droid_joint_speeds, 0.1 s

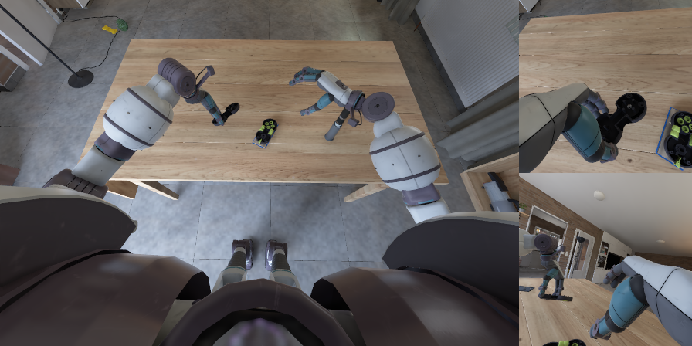R joints 19 39 -15 113 90 -38 -27, 611 -122 1006, 22 67 -71, 65 44 62, 92, tips 22 4 155, 33 115 156, 9 117 155. L joints 35 42 -32 108 45 -87 73, 604 212 878, -26 -45 -86, -78 -42 46, 68, tips 22 -15 153, 34 -103 154, 9 -103 154. Torso joints 551. Base. Camera 108 3 1504, 36 2 -93, 6 -100 0

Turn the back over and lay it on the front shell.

[-0.18, -0.59, 0.20, -0.29, 0.84, -0.11, -1.08, 0.24, 0.000, 0.000, 0.000, 0.000, 0.000, 0.000, 0.000, 0.000, 0.000, -0.04, -0.11, 0.23, -0.11, 0.54, -0.09, 0.13, 0.56, 0.000, 0.000, 0.000, 0.000, 0.000, 0.000, 0.000, 0.000, 0.000, 0.000, 0.000, 0.000, 0.00]
